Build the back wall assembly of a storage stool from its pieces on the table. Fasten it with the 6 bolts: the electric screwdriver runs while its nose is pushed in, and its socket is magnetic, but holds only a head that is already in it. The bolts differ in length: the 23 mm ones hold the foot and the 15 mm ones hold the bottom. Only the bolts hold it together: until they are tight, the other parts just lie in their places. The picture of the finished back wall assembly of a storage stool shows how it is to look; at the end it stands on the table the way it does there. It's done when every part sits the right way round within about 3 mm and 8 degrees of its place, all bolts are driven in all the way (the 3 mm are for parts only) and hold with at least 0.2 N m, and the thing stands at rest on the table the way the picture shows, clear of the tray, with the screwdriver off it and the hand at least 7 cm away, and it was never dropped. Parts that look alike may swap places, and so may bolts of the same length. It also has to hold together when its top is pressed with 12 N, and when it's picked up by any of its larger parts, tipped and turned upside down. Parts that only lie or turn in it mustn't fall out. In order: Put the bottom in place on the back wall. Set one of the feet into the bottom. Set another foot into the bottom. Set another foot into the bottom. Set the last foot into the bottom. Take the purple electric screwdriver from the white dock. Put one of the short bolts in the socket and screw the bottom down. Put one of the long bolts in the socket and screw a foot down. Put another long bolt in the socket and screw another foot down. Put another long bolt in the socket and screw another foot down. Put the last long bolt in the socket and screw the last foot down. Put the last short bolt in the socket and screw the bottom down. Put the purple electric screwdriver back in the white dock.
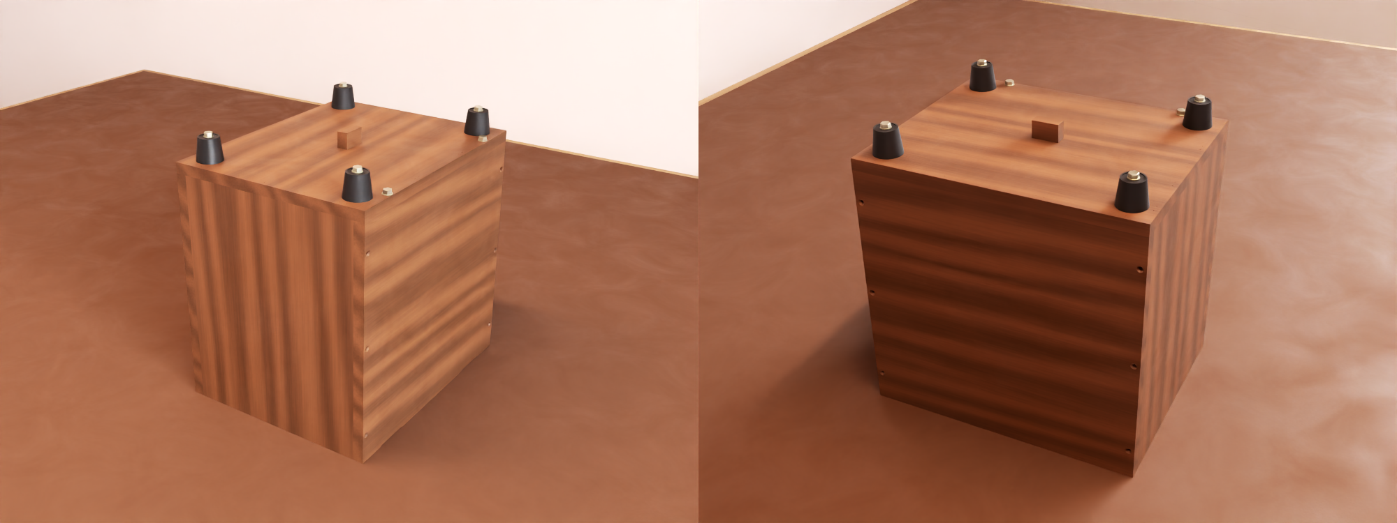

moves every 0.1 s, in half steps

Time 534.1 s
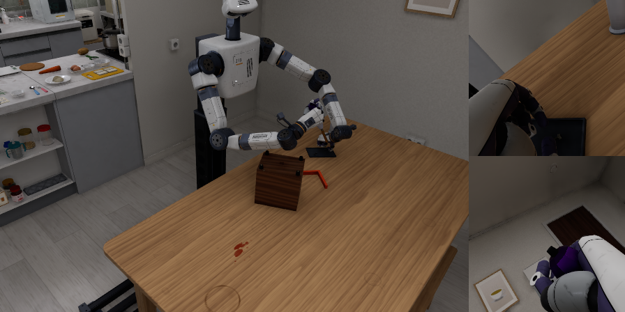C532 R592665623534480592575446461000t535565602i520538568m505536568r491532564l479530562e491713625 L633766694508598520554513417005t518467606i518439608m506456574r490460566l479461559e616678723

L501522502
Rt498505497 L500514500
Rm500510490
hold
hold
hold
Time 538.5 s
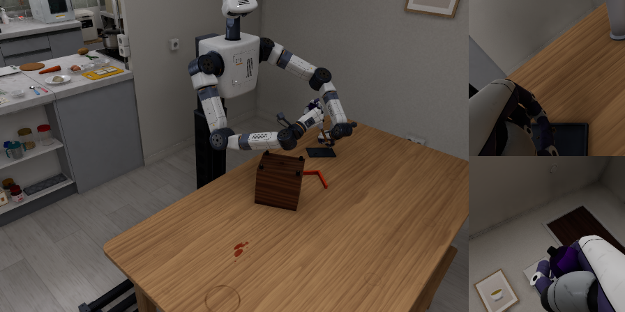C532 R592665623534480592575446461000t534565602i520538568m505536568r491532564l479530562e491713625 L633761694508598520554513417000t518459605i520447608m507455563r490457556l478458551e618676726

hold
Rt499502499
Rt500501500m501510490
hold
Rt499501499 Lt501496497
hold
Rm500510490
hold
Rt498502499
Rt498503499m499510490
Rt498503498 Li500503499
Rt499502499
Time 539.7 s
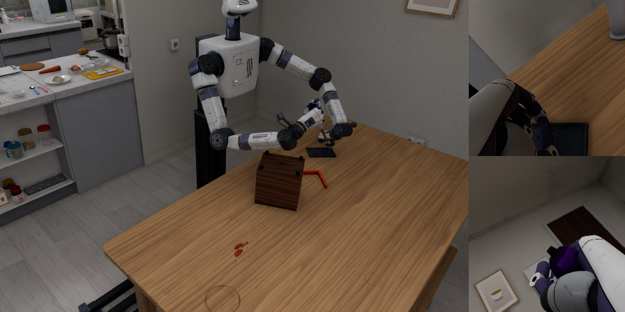C532 R592665623534480592575446461000t535564602i520537568m505536568r491532564l479530562e491713625 L633761694508598520554513417000t518460605i519447608m507455563r490457556l478458551e618676726

hold
Ri501509488l499509485
Rt500501499
Rr498512487
Rt499502499
Ri501509489
hold
Rt499503499
hold
Rt499503498r499512488
Rm500510490
Rt498504498
Rl500509484
Rt498504498
hold
Rt499504497
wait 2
Rt499504497
hold
Rt499505497
hold
Rm501510490
hold
R498500505497500499500t498504497 L500498500499498498500
R495502512 L500498500501496497500
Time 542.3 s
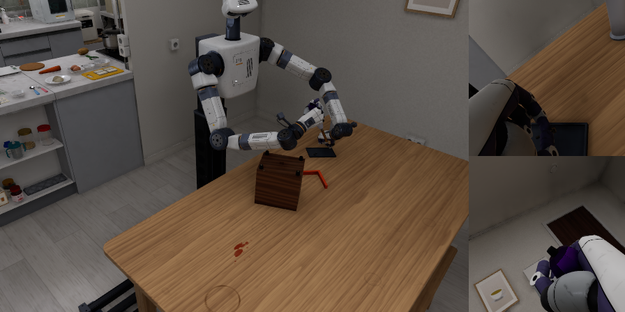C532 R592665623534480592575446461000t535565602i520537568m506536568r491532564l479530562e491714625 L633761694508598520554513417000t518460605i519447608m507455563r490457556l478458551e618676726

R489506526494498497500 L500498500502492495500
R484512542490496494500m500509490 L500496500503488492500
R480516560486496491500 L499494498504484487500
R475520576483496489500e477520525 L497492499506478481500
R469520588479494486500m499510490e466516513 L496492497507472478500
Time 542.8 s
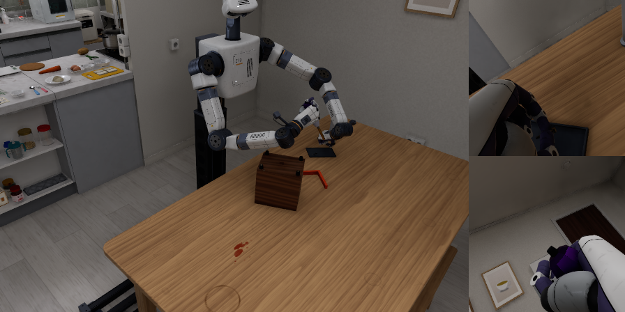C532 R589668632531485594573440467000t534565601i520537568m506536568r491532564l479530562e487717630 L633760694514596523563510423000t518460605i519447608m507455563r490457556l478458551e618676726

R465524593477492487500 L496490497508468476500
R465526593477492487500e467516519 L495488496509466475500
R464528595479494486500e467514515 L493488495510464472500
R464526595479494486500e464510505 L493490495510462472500
R462526596479492486500 L491490496510462472500
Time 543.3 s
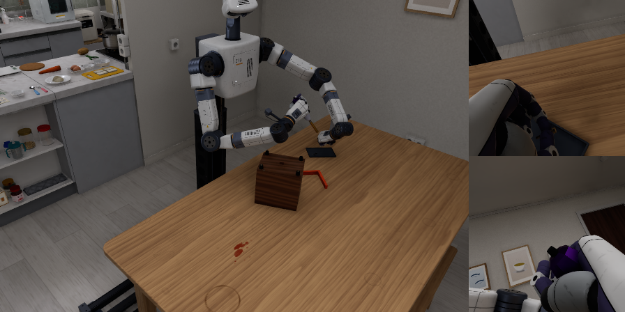C532 R580675656525498597566427482000t534565601i520537568m505536568r491532564l479530562e478721633 L633757694526590536583499444000t518460605i519447608m507455563r490457556l478458551e618676725

R462526599476492485500t498504498 L491488496511462474500
R462526599476494485500e473510517 L489488497511464474500e502492495
R465528597477494487500e473502500 L489488497511462474500
R467534592479494486500e478502500 L488488495511462474500
R470542586479492486500t499505498 L487488493511462474500
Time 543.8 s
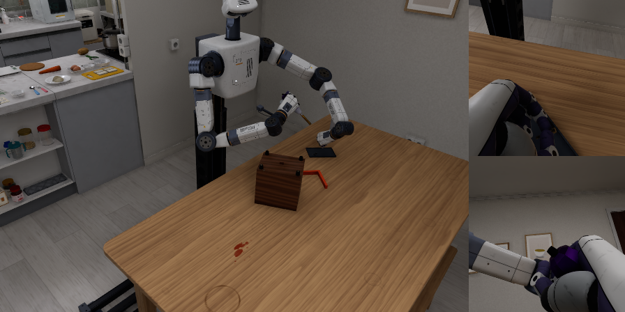C532 R570684682520515597557418501000t534565602i520538568m505536568r491532564l479530562e472723637 L630754693531577556595480476000t518460605i519447608m507455563r490457556l478458551e618675724

R474552579479492486500 L487488493513462473500
R476564571476494485500t499504498 L487488493514462475500
R477574564476494485500t499502498 L486488494512460476500
R479580559477494487500m500509489 L485488492512462476500
R483584554477494487500e491504518 L484488490514462475500
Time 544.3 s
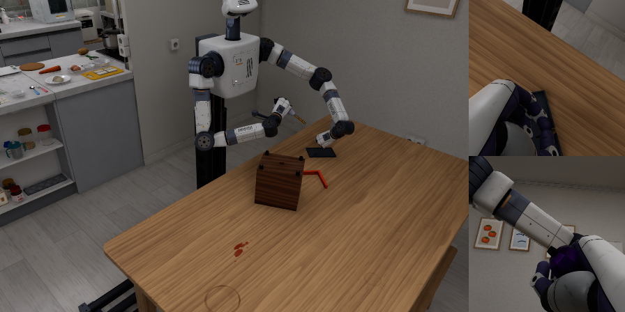C532 R564701700517529594546413518000t535564603i520537568m505536568r491532564l479530562e468726644 L627750692525564573592460504000t518460605i519447608m507455563r490457556l478458551e618675723

R483586554477492487500 L483488489515462476500
R480586553476492485500t499503498 L483488489515460476500
R479582554479494486500 L484490490513460477500
R480582556479494486500 L483490489515460476500
R481574550480494488500m500510490 L483490489515460476500
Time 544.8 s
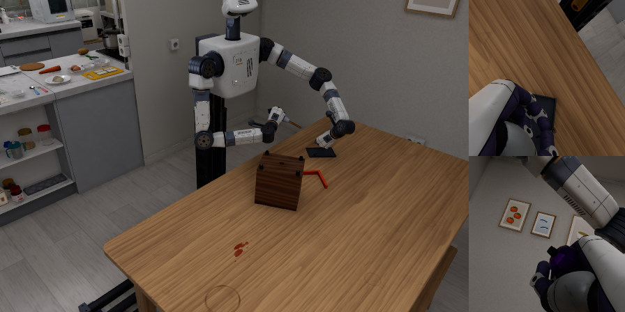C532 R560721712517541589535413534000t535564602i520537568m505536568r491532564l479530562e466727650 L622747690511552585578443524000t518460605i519447608m507455563r490457556l478458551e617674722

R484562538481496490500t499503497e497502508 L482490487516462478500
R486546525486496491500t499504497 L482490487516462478500e502492495
R490532519490498494500 L483492484516462478500
R495516512494498497500 L484492483514464479500
R498506505 L486494487513468482500
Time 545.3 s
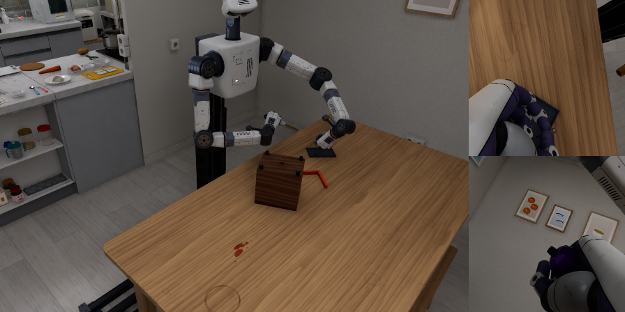C532 R556734720517550585528415545000t535565601i520537568m505536568r491532564l479530562e466727652 L617744687488538592552424538000t518460605i519447608m507455563r490457556l478458551e617673721

L487494489510472485500
L490494489510478488500
L492494493507484492500
L495496496504490495500
Rt499504499 L497498499503494496500
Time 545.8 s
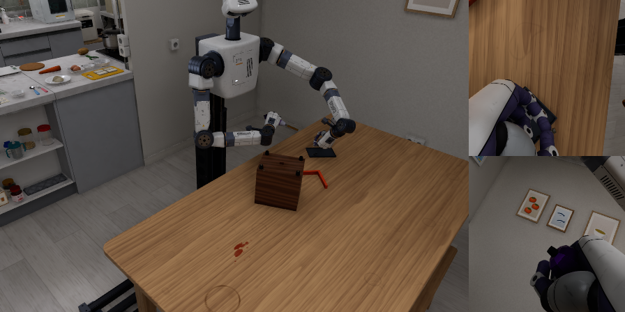C532 R556734720517550585527415545000t535565601i520537568m505536568r491532564l479530562e466727652 L614743684476533591538417541000t518460605i519447608m507455563r490457556l478458551e617673721

hold
hold
hold
Rr498512489
Rt498505497
Rt498505496
hold
hold
Rr499512488
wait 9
Ri502509490
hold
Rt499503498
Rt500501499
hold
Rt499501500i501509489
hold
hold
Rt499502499
hold
R503500501499502498500
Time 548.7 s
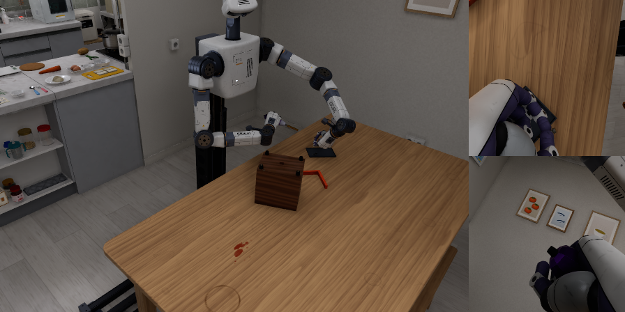C532 R556734720517550585527415545000t535564603i520538568m505536568r491532564l479530562e466727652 L614743684475533591537416541000t518460605i519447608m507455563r490457556l478458551e617673721

R509502500501502497500t498503498
R518502500504504495500
R530504498507506492500
R543508496511508490500t499503498
R554512492514510488500
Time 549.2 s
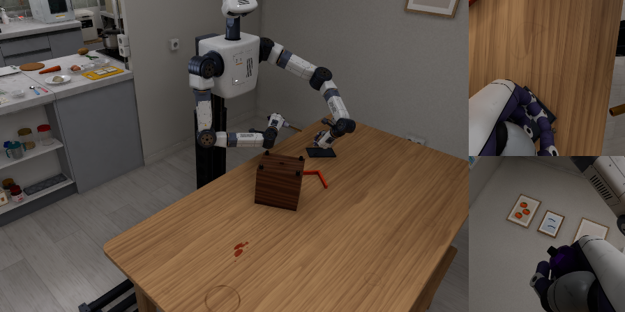C532 R564736720523543587525411537000t535564602i520538568m505536568r491532564l479530562e469728656 L614743684475533591537416541000t518460605i519447608m507455563r490457556l478458551e617673721

R561514491516510487500
R560514489514510488500t499504498e553496520
R551510489509508491500e549494504
R537508489503506494500t498504497r498511487e538494491
R525504492
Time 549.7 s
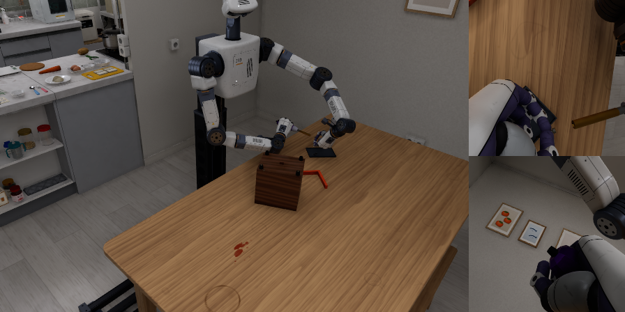C532 R576738718532532589520406527000t534565602i520538568m505536568r491532564l479530562e481727660 L614743684475533591537416541000t518460605i519447608m507455563r490457556l478458551e617673721

R515504494e518496484
R510502497
hold
Rr499512488
hold
hold
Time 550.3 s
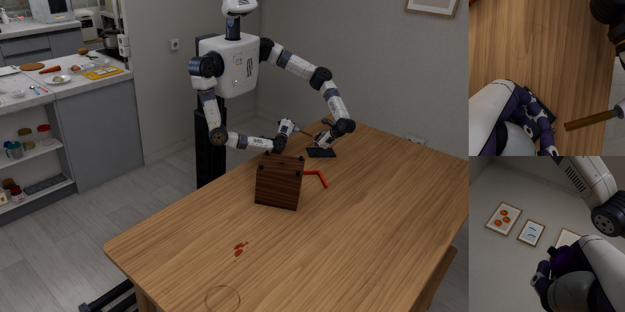C532 R578739717532532589520406527000t534565601i520538568m505536568r491532564l479530562e484726659 L614743684475533591537416541000t518460605i519447608m507455563r490457556l478458551e617673721

hold
R499498498t499504498
hold
R500498500500500500500
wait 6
Ri501509488
hold
hold
hold
hold
Rl500509485 L495498503499502498500
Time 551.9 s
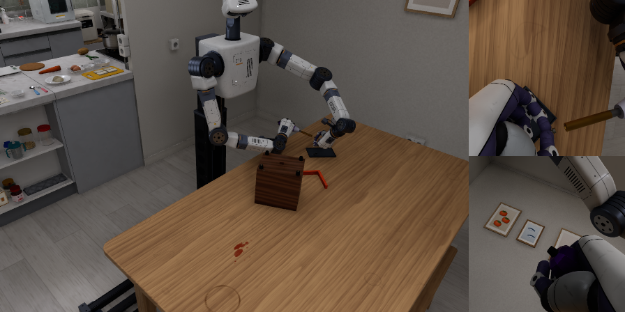C532 R578738717532532589520406526000t535565602i520538568m505536568r491532564l479530562e484726659 L614743684475533591537416541000t518460605i519447608m507455563r490457556l478458551e617673721

L489498506500506496500
L489496508
Rt498505497 L490496507
L493496504
L494498501
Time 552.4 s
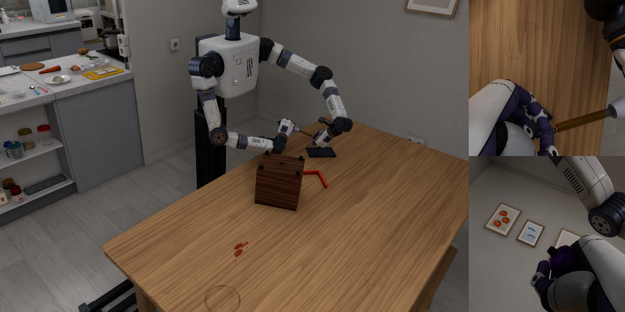C532 R578738717532532589520406526000t534565602i520538568m505536568r491532564l479530562e484726659 L612742686478534592536416540000t518460605i519447608m507455563r490457556l478458551e618673723

L496500500
L496504500
L496502502
L500500504
Rt499503498
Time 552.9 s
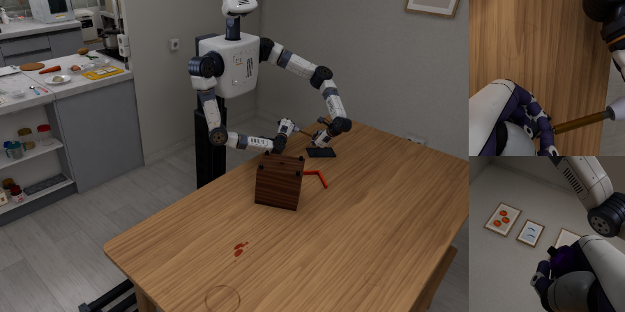C532 R578738717532532589520406526000t534565602i520538568m505536568r491532564l479530562e484726659 L611742686478534592536416540000t518460605i519447608m507455563r490457556l478458551e618673724

L499502503
R499500498 L498502501498506496500
L498500501495512494500i500502499
L498496501491520491500e508482507
L496496500487526489500
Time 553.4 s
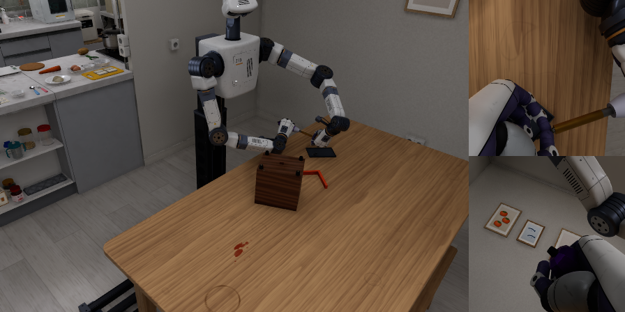C532 R578739717532531589520406526000t534565602i520538568m505536568r491532564l479530562e484726659 L611742686484536592536416540000t518460605i519447608m507455563r490457556l478458551e619671725

L495498498485530485500
L495496498484532483500
Rt499504497 L495496498488528486500
L496496500490524489500
L497498499
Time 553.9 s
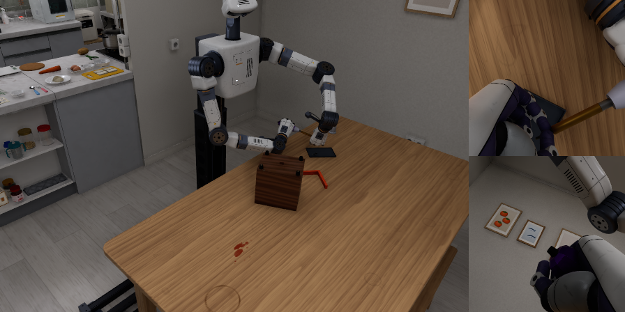C532 R578739717532532589520406526000t535565602i520538568m505536568r491532564l479530562e484726659 L611742686513547587536416540000t518459605i519447608m507455563r490457556l478458551e621667727

L500500500499502498500
Rr498512489 L502502499503494501500
L505502497502494504500
L508502498
L510500497
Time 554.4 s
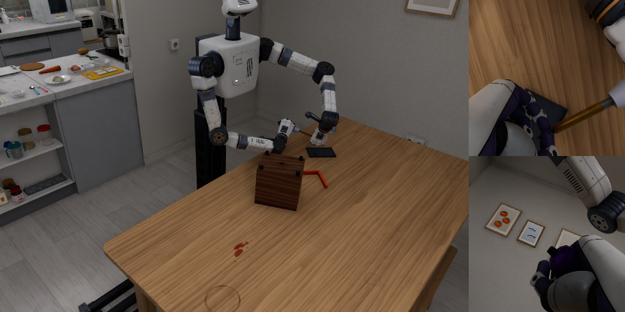C532 R578739717532531589520406526000t535565602i520538568m505536568r491532564l479530562e484726659 L612742685512547587536416541000t519460605i519447608m507455563r490457556l478458551e621668727

L507500496
Rr499512488 L505500497
Rt498504498
hold
hold
hold
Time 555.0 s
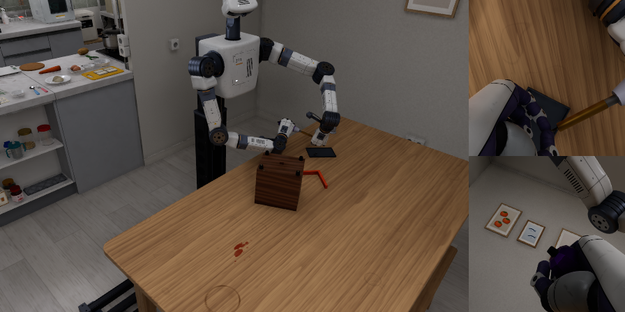C532 R578739717532531589520406526000t534565602i520538568m505536568r491532564l479530562e484726659 L613742685512547587536416541000t519460605i519446608m507455563r490457556l478458551e621668726

Ri502509489
hold
Rt499504498
Rt500501499l499509484
hold
Rt500501499
Ri501509489
Rt499502499
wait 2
Rt498502499 Lt500496497
Rt498503499
Rl500509484
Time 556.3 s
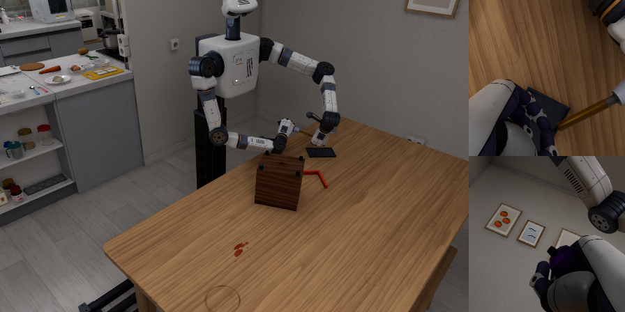C532 R578739717532531589520406526000t535564602i520538568m506536568r491532564l479530562e484726659 L613742685512547587536416541000t519459605i519446608m507455563r490457556l478458551e621668726

hold
hold
Rt498504498
Lt499499501i501504498
Rt499504497 Lm500500501r500501501l500500501
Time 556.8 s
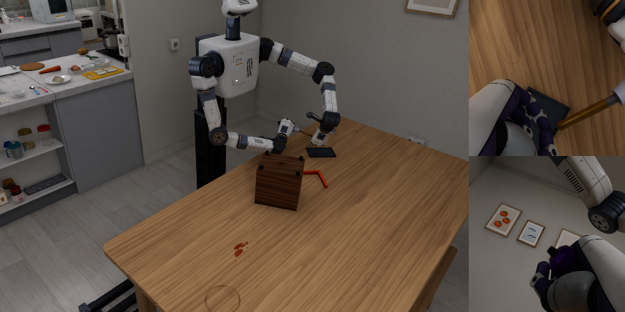C532 R578739717532532589520406526000t534564603i520538568m506536568r491532564l479530562e484726659 L613742685512547587536416541000t518458604i519447608m507455563r490457556l478458551e621668726

Rt500502498i501509489r498511487 Lm500500502
Rt500501499 Lt500497499i501504497m500500501
hold
Rt499502499 Lm500500499r500499499l500500499
hold
Li500504498
Rt499503498r499512488
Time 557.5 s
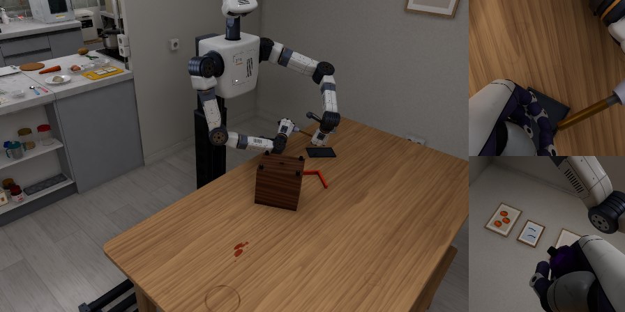C532 R578739717532532589520406526000t535564603i520537568m506536568r491532564l479530562e484726659 L613742685512547587536416541000t518458605i519448608m507455563r490457556l478458551e621668726

hold
hold
hold
Rt498504498
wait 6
Rt499504497
hold
hold
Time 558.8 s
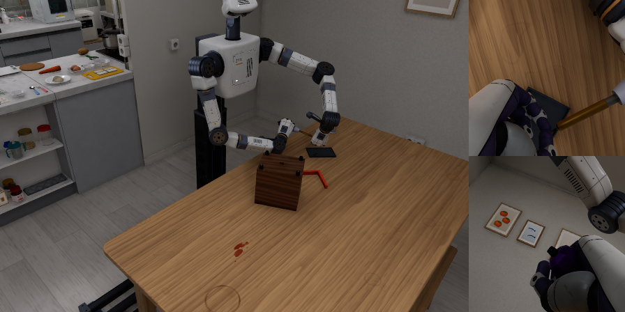C532 R578739717532532589520406526000t535565602i520538568m506536568r491532564l479530562e484726659 L613742685512547587536416541000t518458605i519448608m507455563r490457556l478458551e621668726

Rt499504497
hold
Rt499505498
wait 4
Rt498505496
hold
hold
hold
Lt501498499
Lt500502500i500499499m500501503r500502503l500500502
Lt500508503i499493500m500501507r500502507l501503505
Lt500510502i499491500m500501509r500502508l501502507
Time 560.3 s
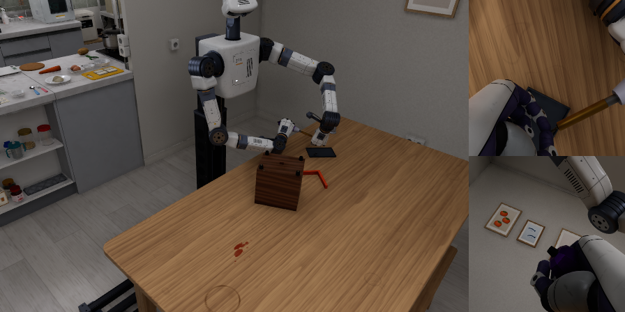C532 R578739717532532589520406526000t534565602i520538568m506536568r491532564l479530562e484726659 L613742685512547587536416541000t518461605i519445607m507457567r490459559l478459553e621668726

Li499492501
Li500496500m499500504r500501503l500500504
Li500499500r500500502l500500502
Rr498512489
Lr500500501
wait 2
L500498496
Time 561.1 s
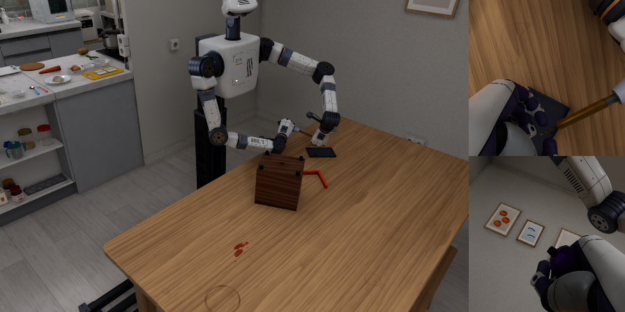C532 R578739717532532589520406526000t534565602i520538568m505536568r491532564l479530562e484726659 L613742685512547587536416541007t518469607i518438608m506457574r490460566l478461560e621668726

R498498501e500500491 L502498490
R496498502r499512488 L502494486
R490496503l499509485e492502484 L500490478500498500500t500498499i500502499
R483490502498500501500 L495486469496494500500t500496498i500504498m500500498r500500497l501500498
R478480496500500504500 L493486470492492502500t500499500i500501500m500500501r499500500l501500500
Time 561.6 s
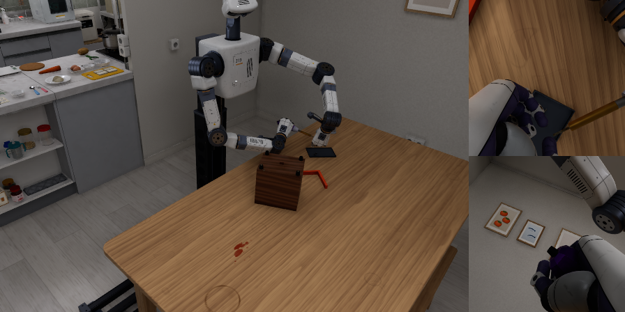C532 R576738717532532589520406526000t534565602i520538568m505536568r491532564l479530562e482726656 L613741680511548587535416542004t518467606i518439607m506457573r490460566l479461559e620667723

R473466487503498510500i501509488 L495492482r500500501
R471452475506498515500l500509485 Ll500500501
R472438458509498522500t498504497m499510490 L500500500
R474428446509498527500
R477418438511498530500e463488434
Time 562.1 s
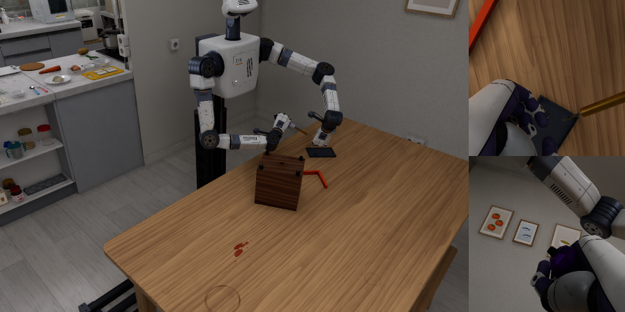C532 R569726710526531591534408521000t534565602i520538568m505536568r491532564l479530562e472727649 L612740678508551586535418545005t518467607i518439608m506457574r490460566l479461560e620667722

R479412434511498530500 L494494492496496500500
R480412436513496529500m500510490 L480484474488488502500e505488504
R480414436514496531500 L464474458478480505500
R477420431512498532500e475470425 L453470445468472508500
R476426424511498530500 L445470443463466508500
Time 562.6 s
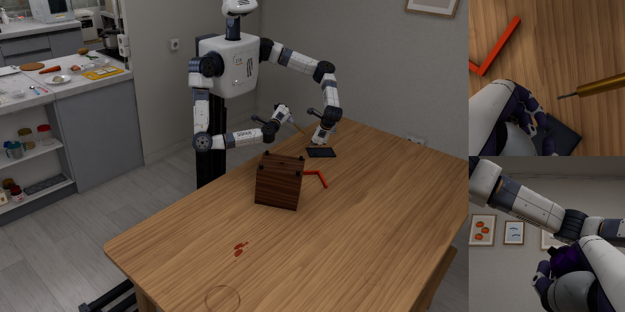C532 R564704694516526595557419513000t534565601i520538568m505536568r491532564l479530562e465721631 L606736670497562578531426560005t518467607i518439608m506457574r490460566l479461560e621666724

R475432418513498529500e470460425 L442470445462464509500
R473438415513496529500 L441468447462464509500
R472444411511496530500 L439466448460464510500
R471444407512496532500 L438468447461466511500
R471446407512498532500t499504498e460444437 L438470447463466511500e502508530
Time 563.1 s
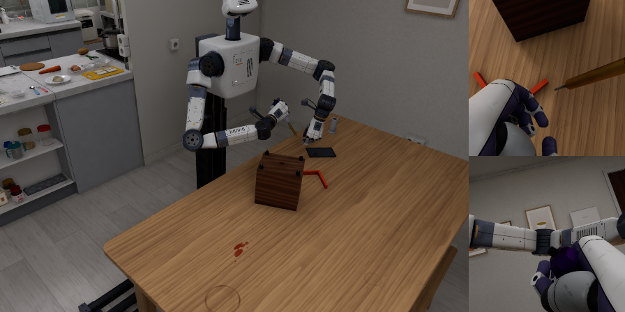C532 R558690675508520598575434507000t534565601i520538568m505536568r491532564l479530562e456710614 L591730657474581553515450585005t518467607i518439608m506457574r490460566l479461560e623667733

R471446405514498531500 L438470447463464511500
R468446404513496529500l500509484e460452458 L438470447462464509500
R467446402511496530500m500510490e465462471 L439470448462464509500
R468448404512496532500e468468478 L441472452462466509500
R467446407512496532500i502509488e473472483 L446474456464468510500
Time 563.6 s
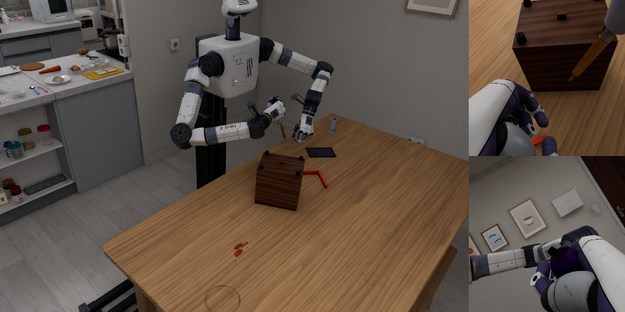C532 R549675648502508600591459502000t534565602i520538568m505536568r491532564l479530562e447699604 L574722641456589510487483598005t518467607i518439608m506457574r490460566l479461560e622671738

R467446407512496532500e476474485 L452480464471474509500
R469452415511498530500e482476487 L463484472479480507500
R472462424511498526500t499501499r498511487e488484490 L475488482484486504500
R478478437508496520500t500501500e495492494 L484492490490492503500
R484494452507496517500 L492496497
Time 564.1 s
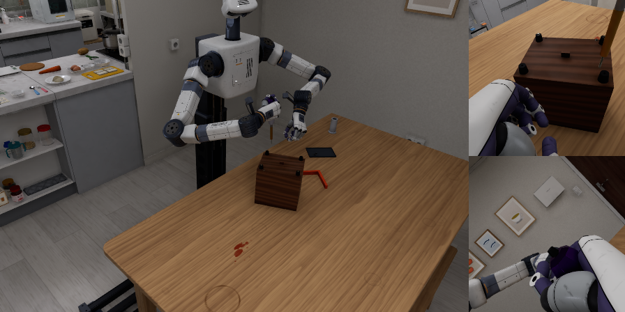C532 R542665630500499600598481500000t535564602i520537568m505536568r491532564l479530562e442694601 L566718634452587487473499596005t518467607i518439608m506457574r490460566l479461560e620677738

R490510467504498512500t500501499
R495522482
R497524495r499512488
R501520502t499502499i501509489m501510490
R499512503
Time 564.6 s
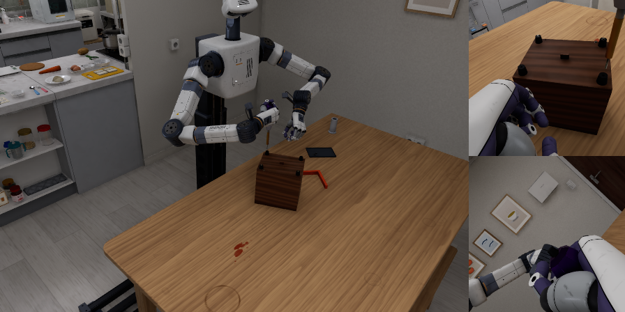C532 R540669624499495600599488501000t535564602i520537568m506536568r491532564l479530562e441694601 L565718633452587486472500596005t518467607i518439608m506457574r490460566l479461560e620678738

Rt498503499
R500500500498500501500l499509485
Rt498503498
Rt499502499m500509490
Ri501509489
hold
Rm499510490
hold
Rt499502498
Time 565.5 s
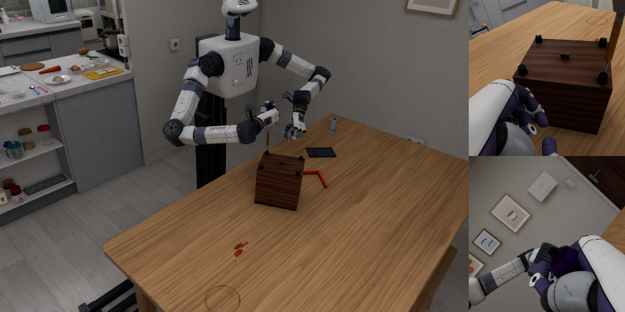C532 R540669624498496600599488501000t535564603i520537568m505536568r491532564l479530562e441694602 L565718633452587486472500596005t518467607i518439608m506457574r490460566l479461560e620678738

Rt499503498
Rl500509484
hold
Rt499503498
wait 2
Rt499504498
hold
R499500503m500509489
R501504502
R504508503t499504497
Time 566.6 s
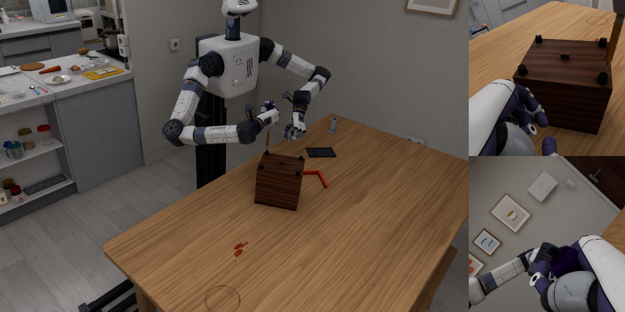C532 R540670624498496600599488501000t535565602i520537568m505536568r491532564l479530562e441695602 L565718633452587486472500596005t518467607i518439608m506457574r490460566l479461560e620678738

R504508503
hold
R500502500
R500504500
R500504500t499504497m500510490
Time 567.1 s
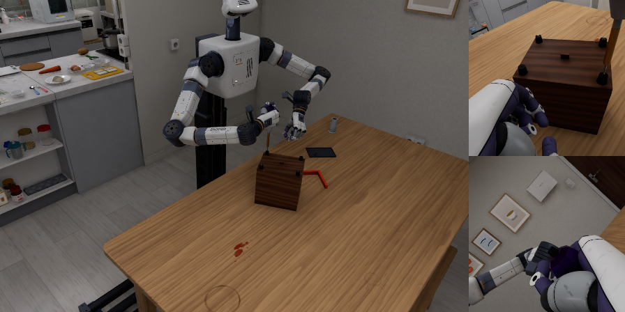C532 R540671624498496600599488501000t535565602i520537568m505536568r491532564l479530562e442695602 L565718633452587486472500596005t518467607i518439608m506457574r490460566l479461560e620678738

R500504500
R500502500
R500504500t498504498
R498504501
R498504501
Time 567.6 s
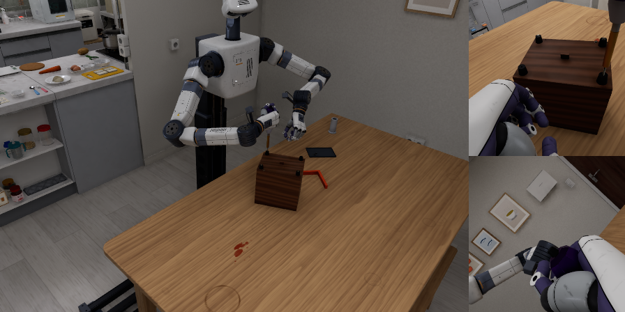C532 R540673624498496600599488501000t534565602i520538568m505536568r491532564l479530562e442696602 L565718633452587486472500596005t518467607i518439608m506457574r490460566l479461560e620678738

R498504501
R498508501t500502499
R498510501t500501500
R498510501
R498506501
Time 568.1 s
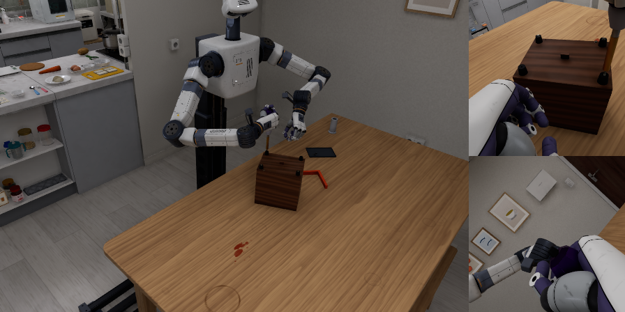C532 R540675624498495600599488501000t535564603i520537568m505536568r491532564l479530562e441696603 L565718633452587486472500596005t518467607i518439608m506457574r490460566l479461560e620678738

hold
R500502500t499502498r498512489
Rt499503498
R500502500
R500502500
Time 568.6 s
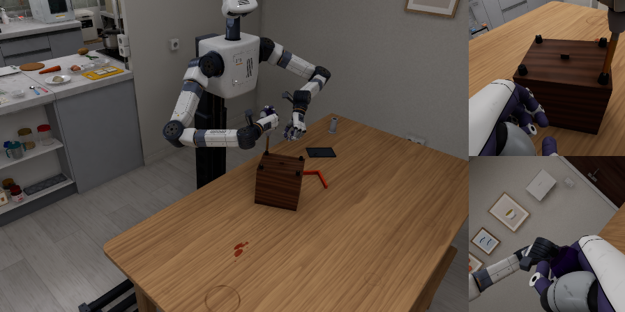C532 R540676624498496600599488501000t535564602i520537568m505536568r491532564l479530562e441697603 L565718633452587486472500596005t518467607i518439608m506457574r490460566l479461560e620678738

R501502502t499503498r499512488
R500498500
R500498500t498504498
hold
Rt498504497
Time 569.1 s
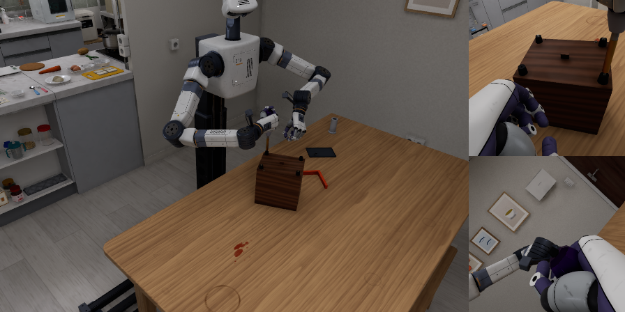C532 R540676624498496600599488501000t534565602i520538568m505536568r491532564l479530562e441697603 L565718633452587486472500596005t518467607i518439608m506457574r490460566l479461560e620678738

hold
hold
hold
hold
hold
Rt499504498
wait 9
R499500503t499505497
R502502504
hold
R504500503t498505497
R502500504t499501499
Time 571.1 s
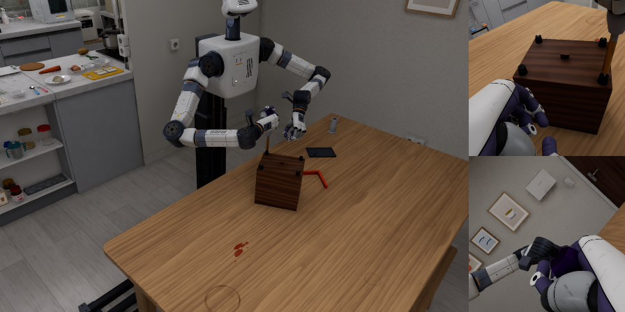C532 R540676624499496600599488501000t535565602i520538568m505536568r491532564l479530562e441697604 L565718633452587486472500596005t518467607i518439608m506457574r490460566l479461560e620678738

R499500503r499511487
R496500502
R496500497t500501499
R500500496
R503500496t499502499
